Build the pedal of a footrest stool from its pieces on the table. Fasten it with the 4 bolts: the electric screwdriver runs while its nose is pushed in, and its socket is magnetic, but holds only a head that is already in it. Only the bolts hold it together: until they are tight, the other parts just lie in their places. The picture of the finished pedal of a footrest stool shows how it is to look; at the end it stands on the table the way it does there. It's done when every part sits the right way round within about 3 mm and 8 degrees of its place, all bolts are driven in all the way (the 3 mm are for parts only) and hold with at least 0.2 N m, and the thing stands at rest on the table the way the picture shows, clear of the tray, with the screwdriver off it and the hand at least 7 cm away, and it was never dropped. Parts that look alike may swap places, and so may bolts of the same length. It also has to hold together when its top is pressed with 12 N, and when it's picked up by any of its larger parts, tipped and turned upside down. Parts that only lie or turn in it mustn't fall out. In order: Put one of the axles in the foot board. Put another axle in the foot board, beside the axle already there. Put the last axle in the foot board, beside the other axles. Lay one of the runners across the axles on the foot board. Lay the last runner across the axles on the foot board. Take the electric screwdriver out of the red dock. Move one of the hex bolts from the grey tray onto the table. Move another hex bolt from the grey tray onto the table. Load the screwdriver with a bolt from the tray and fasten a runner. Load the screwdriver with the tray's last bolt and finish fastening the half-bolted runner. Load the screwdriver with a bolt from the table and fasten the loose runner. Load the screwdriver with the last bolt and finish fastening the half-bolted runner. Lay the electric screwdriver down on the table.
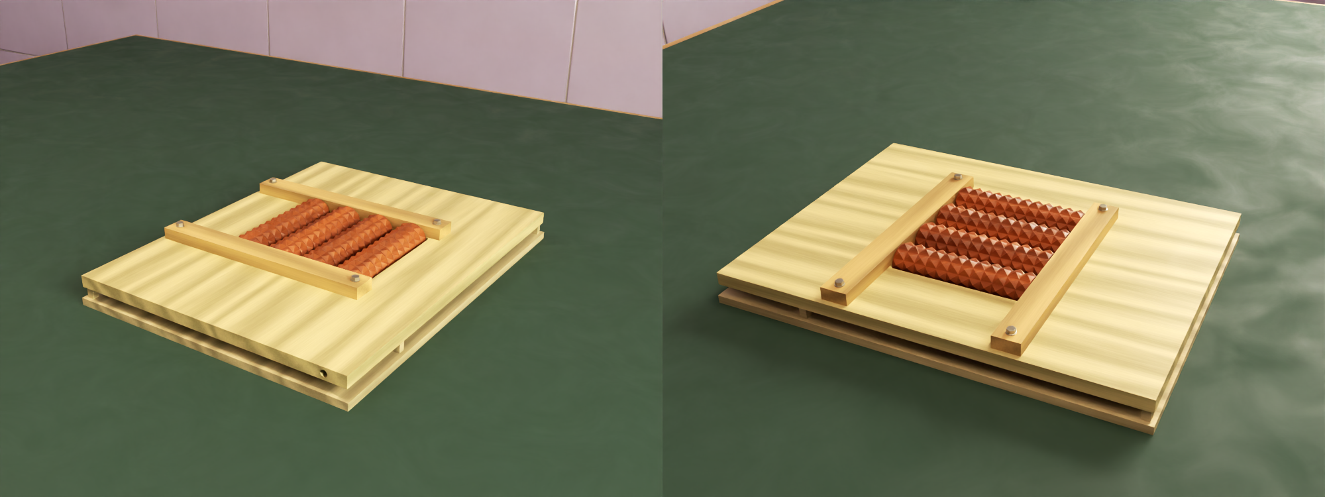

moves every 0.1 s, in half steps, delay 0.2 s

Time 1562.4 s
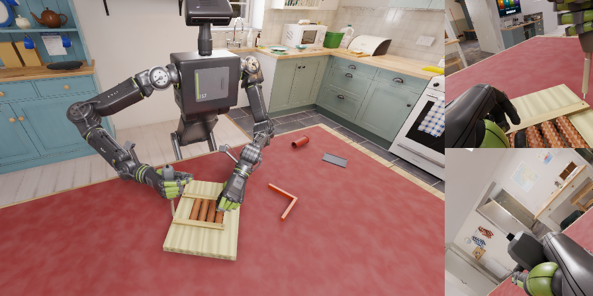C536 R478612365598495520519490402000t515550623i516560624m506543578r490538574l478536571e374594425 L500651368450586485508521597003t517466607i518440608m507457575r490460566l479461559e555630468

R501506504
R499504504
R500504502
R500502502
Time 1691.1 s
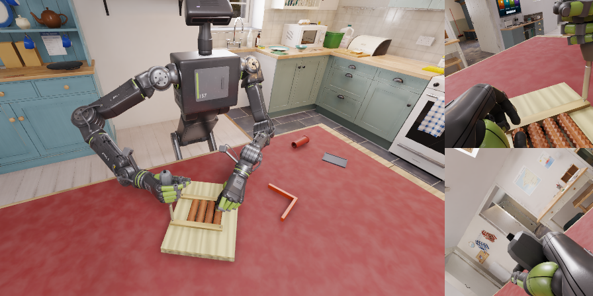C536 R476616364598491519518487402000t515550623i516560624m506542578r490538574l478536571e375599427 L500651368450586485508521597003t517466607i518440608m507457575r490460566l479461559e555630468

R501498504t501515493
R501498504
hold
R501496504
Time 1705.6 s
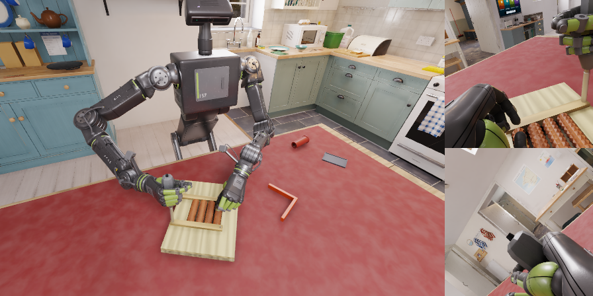C536 R477620364598493519518486403000t515550623i516560624m506542578r490538574l478536571e376602426 L500651368450586485508521597003t517466607i518440608m507457575r490460566l479461559e555630468

hold
hold
hold
hold
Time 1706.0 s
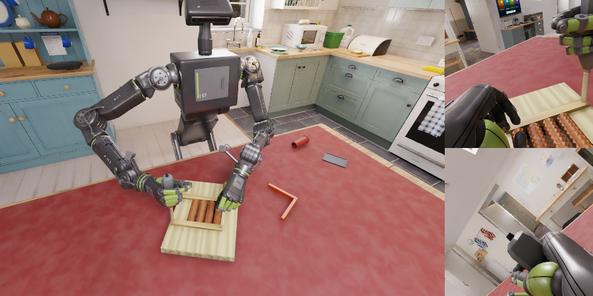C536 R477620364598493520518486403000t515550623i516560624m506542578r490538574l478536571e376601426 L500651368450586485508521597003t517466607i518440608m507457575r490460566l479461559e555630468

hold
hold
hold
hold
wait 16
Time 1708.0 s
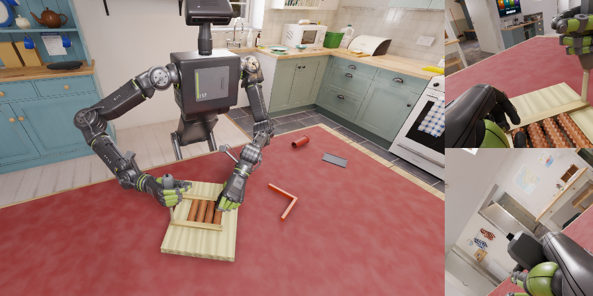C536 R477620364598493519518486403000t515550623i516560624m506542578r490538574l478536571e376602426 L500651368450586485508521597003t517466607i518440608m507457575r490460566l479461559e555630468

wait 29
Rt503515493
hold
Rt502515494
Rt502514494i502487495
hold
Rt502515493
hold
hold
hold
hold
hold
hold
hold
hold
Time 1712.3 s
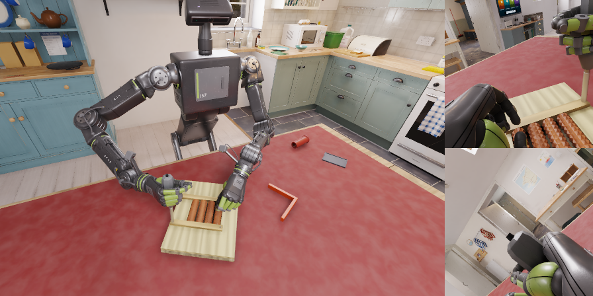C536 R477620364598493519518486403000t516550623i517560624m506542578r490538574l478536571e376602426 L500651368450586485508521597003t517466607i518440608m507457575r490460566l479461559e555630468

R500502502
R497496504
R497490504
R498484502
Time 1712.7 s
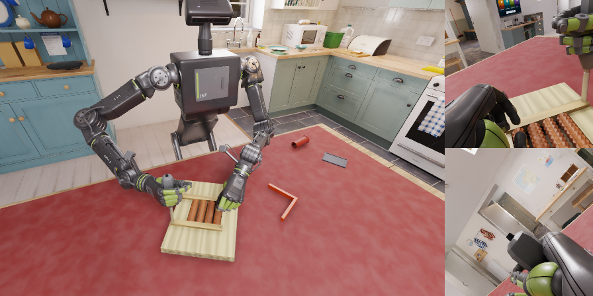C536 R477620364598493519518486403000t516550623i517560624m506542578r490538574l478536571e376601426 L500651368450586485508521597003t517466607i518440608m507457575r490460566l479461559e555630468

R497474504
R499460504
R501458504
R502456502
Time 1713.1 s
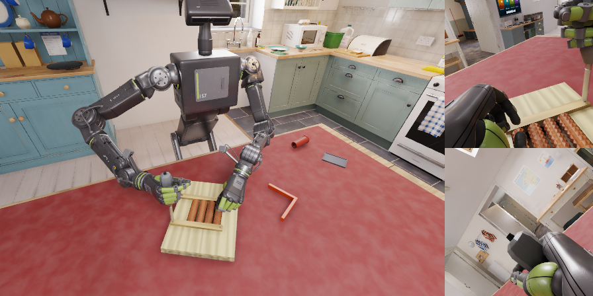C536 R476617364598491519518487403000t516550623i517560624m506542578r490538574l478536571e375600427 L500651368450586485508521597003t517466607i518440608m507457575r490460566l479461559e555630468

R502466502
R502476502
R502486502
hold
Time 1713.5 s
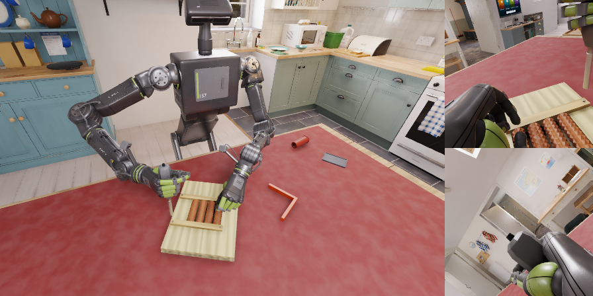C536 R476609364598491519518487402000t516550623i517560624m506542578r490538574l478536571e373596427 L500651368450586485508521597003t517466607i518440608m507457575r490460566l479461559e555630468

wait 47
Rt502514494
hold
hold
Rt502515494
hold
hold
hold
hold
hold
Rt502516493
hold
hold
hold
hold
hold
hold
hold
hold
hold
hold
hold
hold
hold
hold
hold
hold
hold
hold
hold
hold
hold
hold
hold
hold
hold
hold
hold
hold
hold
Ri501488496
hold
hold
hold
hold
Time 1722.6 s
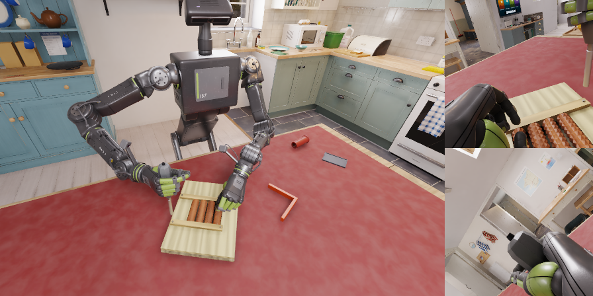C536 R476608364598491519518487402000t515550623i516560624m506542578r490538574l478536571e373595427 L500651368450586485508521597003t517466607i518440608m507457575r490460566l479461559e555630468

hold
hold
hold
hold
hold
hold
hold
hold
hold
hold
hold
hold
hold
hold
hold
hold
Rt501515493
hold
hold
hold
hold
hold
Ri502487495
hold
hold
hold
hold
hold
hold
hold
hold
hold
hold
hold
hold
hold
hold
hold
hold
hold
hold
hold
Rt501515494
hold
hold
hold
Rt502516493i502488496
hold
hold
hold
hold
hold
hold
hold
hold
hold
hold
Rt501515493
hold
hold
hold
Ri502487495
hold
hold
hold
hold
hold
hold
hold
hold
hold
hold
hold
hold
hold
hold
hold
hold
hold
hold
hold
hold
hold
hold
hold
hold
hold
Rt501515494
hold
hold
Rt501516493
Ri502488496
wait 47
Rt502516493
hold
hold
hold
hold
hold
hold
hold
hold
hold
hold
hold
hold
hold
hold
hold
hold
hold
hold
hold
hold
hold
Rt501516493
hold
hold
hold
hold
hold
hold
Lt500501501i499498503
Lt500509510i497488512
Lt500525517i496471517
Lt501538515i497461512
Lt500533507i500468503
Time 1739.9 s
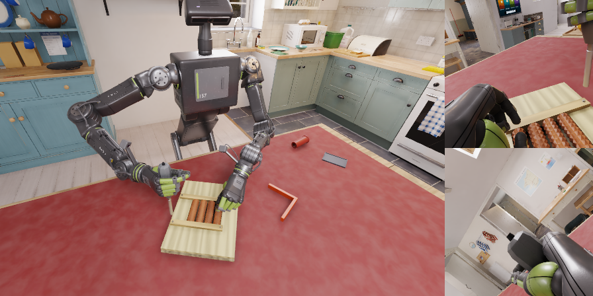C536 R476608364598491519518487402000t515550623i516560624m506542578r490538574l478536571e373595427 L500651368450586485508521597007t517468610i517437613m507457575r490460566l479461559e555630468

Lt497522500
hold
Lt498504499
hold
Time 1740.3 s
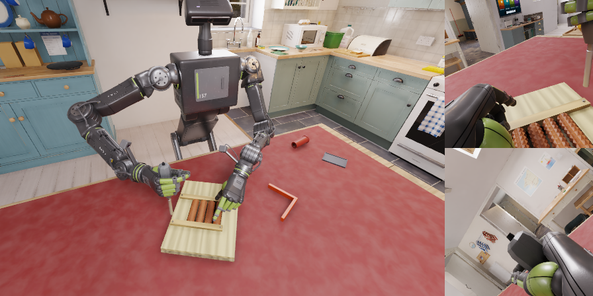C536 R476608364598491519518487402000t515550623i516560624m506542578r490538574l478536571e373595427 L500651368450586485508521597068t517509624i515396624m507457575r490460566l479461559e555630468

hold
hold
hold
hold
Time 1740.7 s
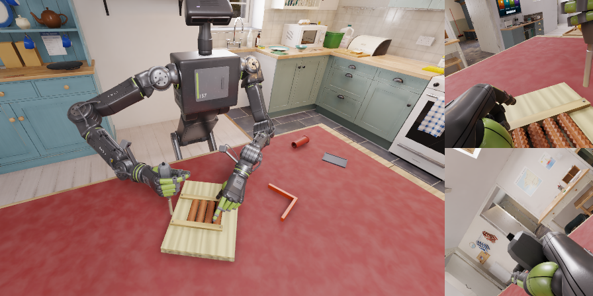C536 R476608364598491519518487402000t515550623i516560624m506542578r490538574l478536571e373595427 L500651368450586485508521597072t515512623i515395624m507457575r490460566l479461559e555630468

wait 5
R501492504 L502492502
R503478505 L507478505
R510468510501498504500 L514464511t500487502i500507502
R524470523505494507500 L529460520500502498500t500483502i500511502
R542480537508492510500 L543458529501506494500i500512501
R557494550512490513500 L558464538502508492500t500490500i500511500
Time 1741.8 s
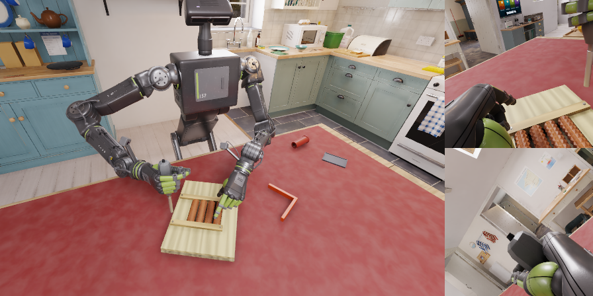C536 R477605364598491520519488403000t515550623i516560624m506542578r490538574l478536571e372593426 L501648369450586485508521597068t515510624i515396624m507457575r490460566l479461559e557630468

R569508563513486515500 L568470546504508493500t500491499i500510499
R573516565515484517500 L575476552504510491500t500496500i500510500
R575518566515484517500 L579478554502512488500t500496500i500505500
R576520568515486517500 L580476557502512488500t500496500i500504500
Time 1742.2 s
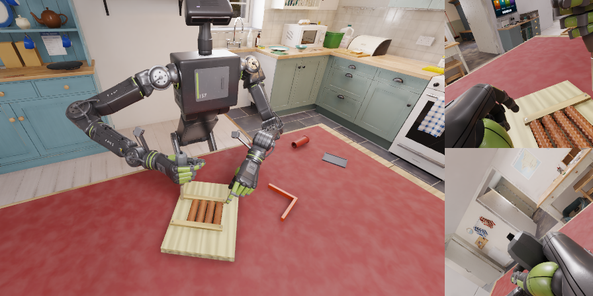C536 R487604373597496526526497403000t515550623i516560624m506542578r490538574l478536571e374594424 L511641375454588488513520597045t515494625i515411626m507457575r490460566l479461559e567628472

R576522570515486517500 L578476558504510491500t501486499i501512499m500500497r500499498l500499498
R574520570515484517500 L578476558504510491500t502476496i502522496r500500497l501500497
R574516570515484517500 L579478556504512489500t500503500i500498500m500500499r500500499l501500500
R576516570515484517500 L577476556504512489500i499489501m500500502r500500502l500500502
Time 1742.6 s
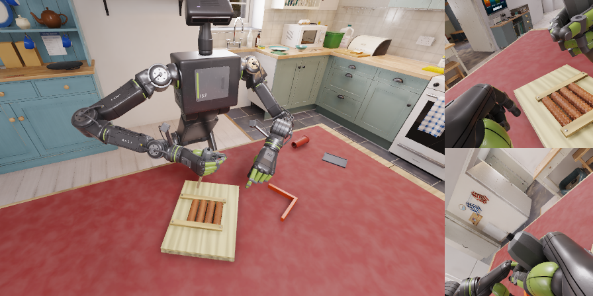C536 R505610389592504538537514408000t515550623i516560624m506542578r490538574l478536571e381598418 L531636389461592494523516596031t515485625i515421625m507456574r490460565l479461559e581624481

R578518571515484517500 L576474558504510491500l500500502
R578518571513484517500 L579476556504510491500l500500501
R574516568515484517500e581522463 L579480556504512489500
R573516565515486517500 L576480558504512489500
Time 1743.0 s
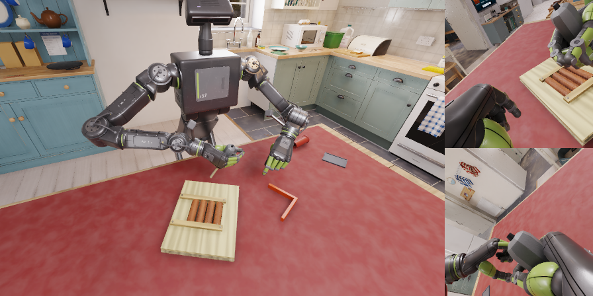C536 R522615405586508550546530416000t515550623i516560624m506542578r490538574l478536571e394603409 L548631401469595499531512594033t515486625i515420625m507457574r490460566l479461559e592618490

R575518566515486517500e592516469 L576480558504510491500
R577522566515484517500 L577478556502510490500
R577524566515484517500 L575478554502510488500
R574524568515486517500 L568482548504510491500
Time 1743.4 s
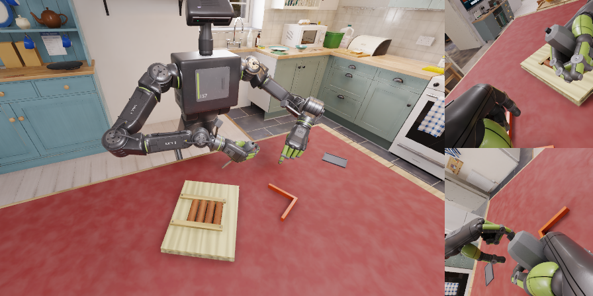C536 R538619420578511561551545427000t515550623i516560624m506542578r490538574l478536571e412609403 L566627414477597503540506592035t515488625i515419625m507456574r490459566l479461559e601612501

R572520569513486517500e599506495 L558484538504508493500
R570520567513484517500 L540486526503504495500
R568520560513486515500 L519490516503504496500
R555526550512490513500e578498507 L505496507500502498500
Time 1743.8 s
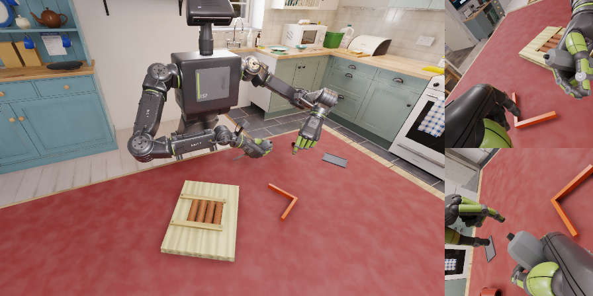C536 R555625435569512571553560439000t515550623i516560624m506542578r490538574l478536571e435612401 L582623424484598506546502589035t515488625i515419625m507456574r490459566l479461559e606605510

R540532536508492512500 L500496502
R523538519505496507500
R511540508502498502500
R500542500
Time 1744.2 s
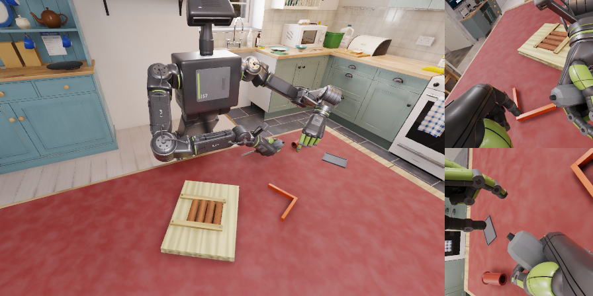C536 R568632447561511579552570450000t515550623i516560624m506542578r490538574l478536571e452612402 L585622426486599507548501588035t515488625i515419625m507456574r490459566l479461559e607604511

R498534500 L496498501
R498524500
R498512502
hold
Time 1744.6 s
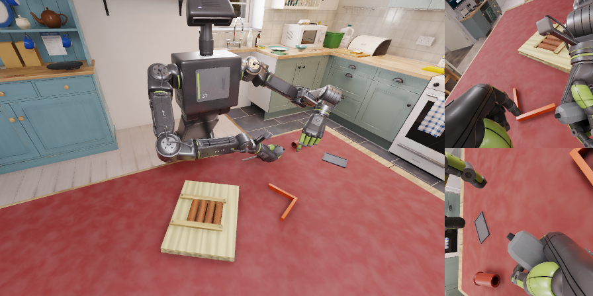C536 R570641448560510579552571452000t515550623i516560624m506542578r490538574l478536571e453615405 L585622426486599507548501588035t515488625i515419625m507456574r490459566l479461559e607604511

R498498500
hold
R498496500498500502500
hold
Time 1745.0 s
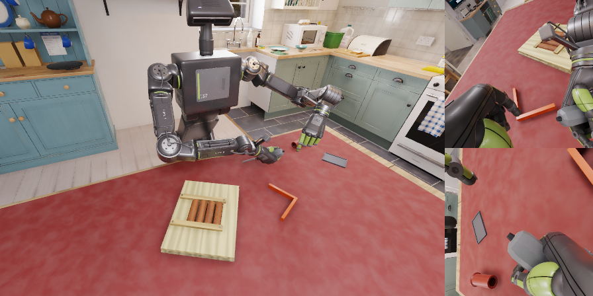C536 R570643448560510579552571452000t515550623i516560624m506542578r490538574l478536571e453616406 L585622426486599507548501588035t515488625i515419625m507456574r490459566l479461559e607604511

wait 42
Ri502488496
hold
hold
hold
hold
Rt502516493
hold
hold
hold
hold
hold
hold
hold
hold
hold
R498498502
R498500502
R496502501
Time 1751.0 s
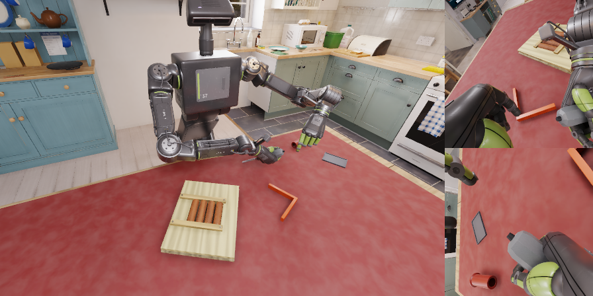C536 R570643448560510579552570451000t515550623i516560624m506542578r490538574l478536571e453616405 L585622426486599507548501588035t515488625i515419625m507456574r490459566l479461559e607604511

R496502501
hold
R498500502
R498500502
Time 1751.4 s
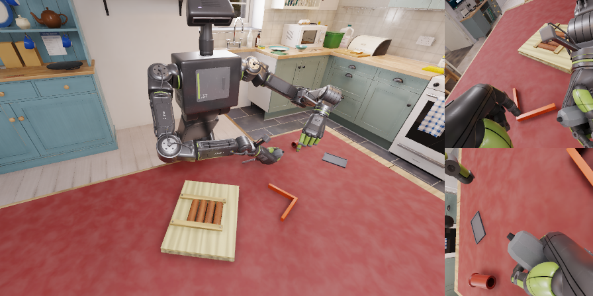C536 R570644448560510579552570451000t515550623i516560624m506542578r490538574l478536571e453616406 L585622426486599507548501588035t515488625i515419625m507456574r490459566l479461559e607604511

R498500502
R498500502
hold
R498498502
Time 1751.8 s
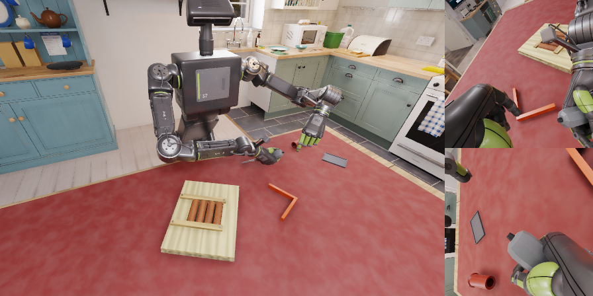C536 R570645448560510579552570451000t515550623i516560624m506542578r490538574l478536571e453617406 L585622426486599507548501588035t515488625i515419625m507456574r490459566l479461559e607604511

R498498502
hold
R498498500
hold
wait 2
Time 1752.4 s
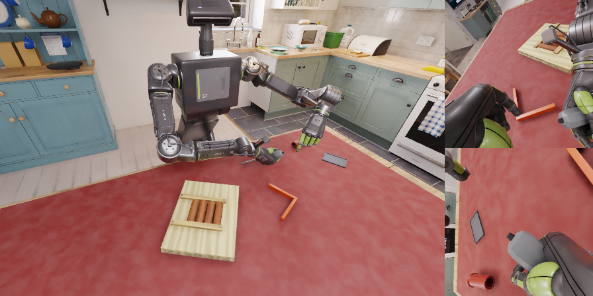C536 R570646448560510579552570451000t515550623i516560624m506542578r490538574l478536571e453617406 L585622426486599507548501588035t515488625i515419625m507456574r490459566l479461559e607604511

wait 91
L493500503
L482508507502498500500
L469516512502496502500
L458520516501496504500
L456524518503496505500
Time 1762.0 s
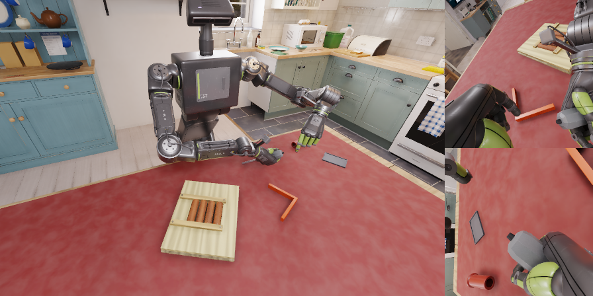C536 R570646448560510579552571451000t515550623i516560624m506542578r490538574l478536571e453617406 L584623427485599508547500588035t515488625i515419625m507456574r490459566l479461559e606604512

L458528514503496505500
Rt503516493 L463528513
L471526511
L482522509
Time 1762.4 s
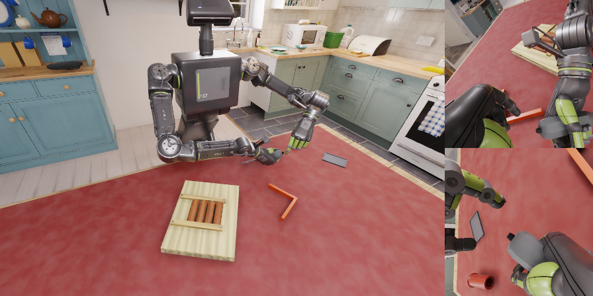C536 R570646448560510579552570451000t515550623i516560624m506542578r490538574l478536571e453617406 L575629430482598509544500590035t515488625i515419625m507456574r490459566l479461559e605607516

Rt502516493 L488516508
L493508505
L496502501500498500500
hold
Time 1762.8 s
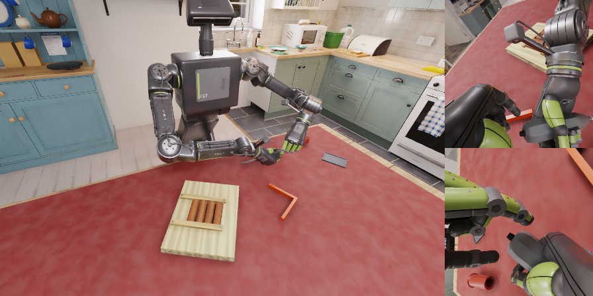C536 R570646448560510579552571451000t515550623i516560624m506542578r490538574l478536571e453617406 L571634432481598509544500590035t515488625i515419625m507456574r490459566l479461559e604609519

L498498502500500500500
hold
hold
hold
hold
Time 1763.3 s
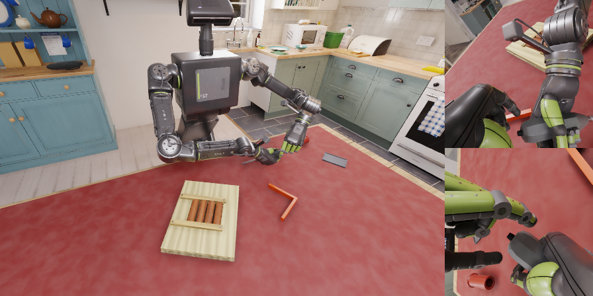C536 R570646448560510579552570451000t515550623i516560624m506542578r490538574l478536571e453617406 L570635432481598509544500590035t515488625i515419625m507456574r490459566l479461559e604609519

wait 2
L496498501
L496502501
L493506503
L493508503
L493508505
L493508505
L495508503
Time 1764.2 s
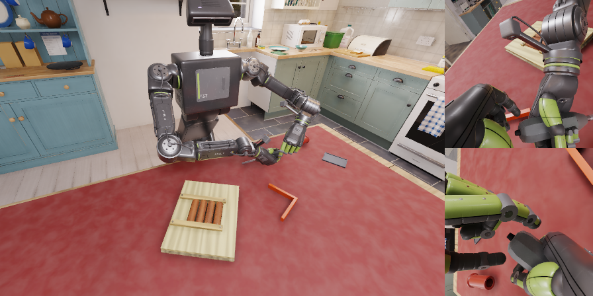C536 R570646448560510579552571451000t515550623i516560624m506542578r490538574l478536571e453617406 L570636432481598509544500590035t515488625i515419625m507456574r490459566l479461559e604610519

L493508503
L494506501
L496504501
L498502502
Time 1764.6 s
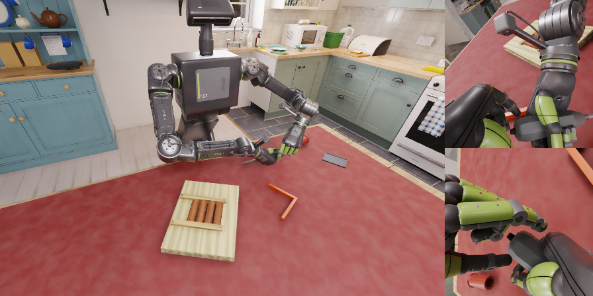C536 R570646448560510579552571451000t515550623i516560624m506542578r490538574l478536571e453617406 L569639433481598509544500590035t515488625i515419625m507456574r490459566l479461559e603611520

L498500502
hold
hold
hold
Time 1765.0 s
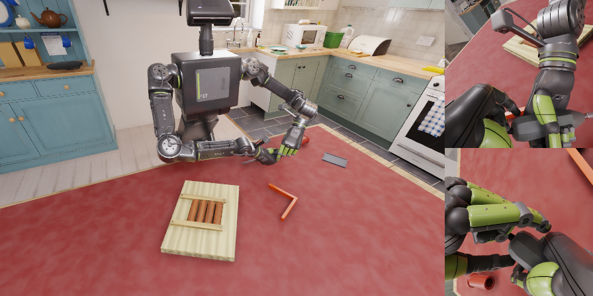C536 R570646448560510579552571451000t515550623i516560624m506542578r490538574l478536571e453617406 L569640433481598509544500590035t515488625i515419625m507456574r490459566l479461559e603611521

hold
hold
hold
hold
hold
hold
hold
hold
hold
hold
Rt501516493
hold
hold
hold
hold
hold
hold
hold
hold
hold
hold
hold
hold
hold
hold
hold
hold
hold
hold
hold
hold
hold
hold
hold
hold
hold
hold
hold
hold
hold
hold
hold
hold
hold
hold
hold
hold
hold
hold
hold
hold
hold
hold
hold
hold
hold
hold
hold
Rt502516493
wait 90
L496496501
hold
L495496503
L493496503t500496500i500502500
Lt500493500i500505500
hold
Lt500495500i500505500
Lt500496500i500505500
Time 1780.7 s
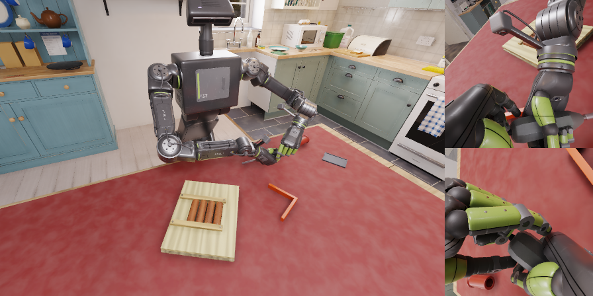C536 R570646448560510579552571451000t515550623i516560624m506542578r490538574l478536571e453617406 L568640433481598509544500590033t515486625i515420625m507456574r490459566l479461559e603611521

Lt500496500
Lt500496500i500504500
Lt500496500i500504500
Lt500495500i500504500
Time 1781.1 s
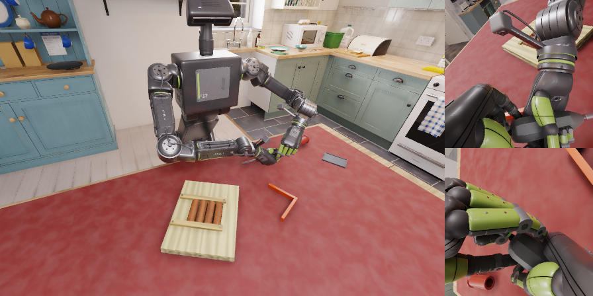C536 R570646448560510579552571451000t515550623i516560624m506542578r490538574l478536571e453617406 L568640433481598509544500590022t515479625i515427625m507456574r490459566l479461559e603611521

Li499500500
Lt500495499i500505499
Lt501487497i502513497m500500497r500500497l500499498
Lt501480494i503521494l500500497
Lt502480494i503521494m500500497r500500497
Lt502479494i503521494m500500497r500500497l501500498
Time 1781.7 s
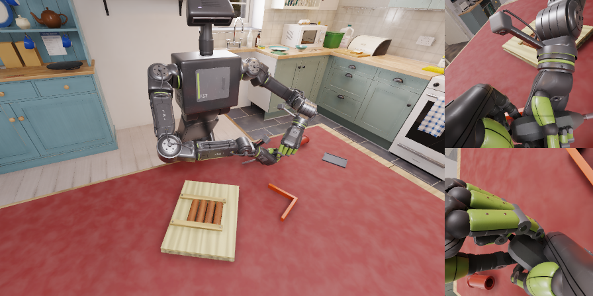C536 R570645448560510579552570451000t515550623i516560624m506542578r490538574l478536571e453617406 L568640433481598509544500590016t515474624i515430625m507456573r490459564l479461558e603611521

Lm500500497l501499498
Lm500500497r500500497l501499498
Lm500500497r500500497l500500498
Lm500500497l500500498
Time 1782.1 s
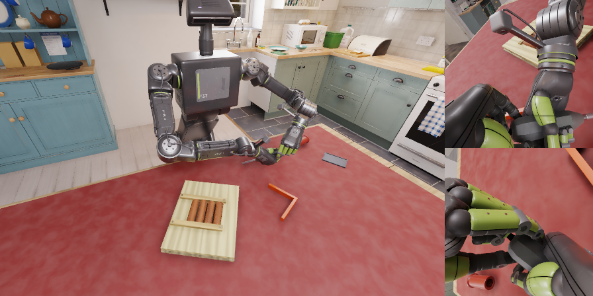C536 R570645448560511579552570451000t515550623i516560624m506542578r490538574l478536571e453617406 L568640433481598509544500590015t515474624i516431625m507456569r490459561l479460555e603611521

Lm500500497r500499497l500500498
Lm500500497l500499498
Lm500499498
Lm500499498r499499499
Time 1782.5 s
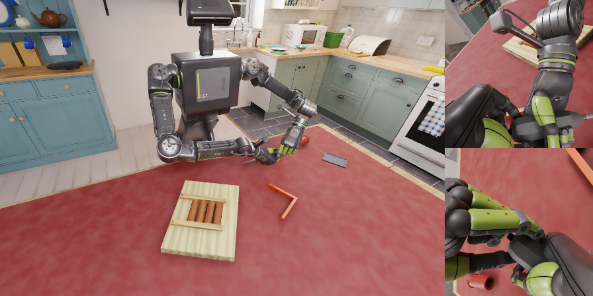C536 R570645448560511579552570451000t515550623i516560624m506542578r490538574l478536571e453617406 L568640433481598509543500590015t515474624i516431625m507456565r491459558l479460553e603611521

Lr499499499l500499499
hold
Lr500499499
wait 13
Lt503479494
hold
hold
hold
hold
hold
hold
Rt501515493
hold
hold
Ri502487495
hold
Li502521494
hold
hold
hold
hold
hold
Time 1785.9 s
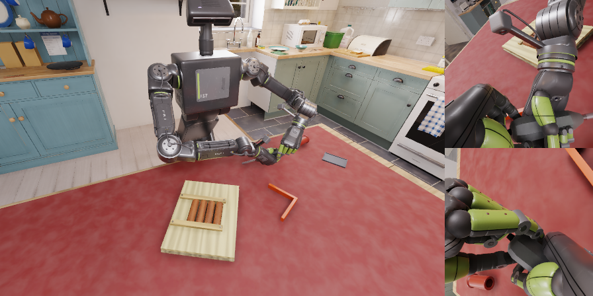C536 R570646448560511579552570451000t515550623i516560624m506542578r490538574l478536571e453617406 L568640433481598509544500590015t515474624i515431625m507455563r490457556l478458551e603611521

hold
hold
hold
hold
hold
hold
hold
hold
hold
hold
hold
hold
Rt502515494
hold
hold
Rt502516493i502488496
hold
hold
hold
Lt502479494
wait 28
Rt502516493
hold
hold
hold
hold
hold
hold
hold
hold
Rt503515493
hold
Lt502479494
hold
R498498502500500500500t502513494i501489496l500503489
Rt501502500i500500501m500500503r500501495l500504490
Rt499477505i499520504m499507523r499500510l501501499
Rt497455504i501532503m498533543r497522539l500509523
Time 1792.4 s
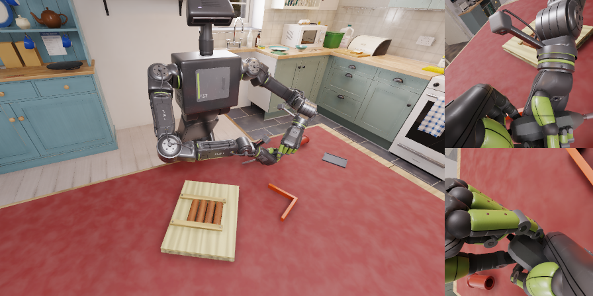C536 R570645448560510579552570451000t516551623i517560624m506542578r490538574l478536571e453617406 L568640433481598509544500590015t515474624i515431625m507455563r490457556l478458551e603611521

Rt496448499i502534500m496554541r497555547l497537537
Rt500463497i505526497m498548523r498565533l492562528 Lt502479493
Rt502477495i504515496m502528505l495557507
Rm502515500l498531494
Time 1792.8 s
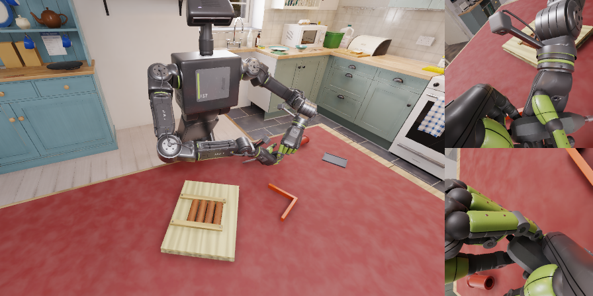C536 R570646448560510579552571452055t514511628i517591628m502571620r488558613l476546596e453617406 L568640433481598509544500590015t514474624i515432625m507455563r490457556l478458551e603611521

Rm501510500r500507498l501511495
Rm500507500l501504498
Lt503479494
hold
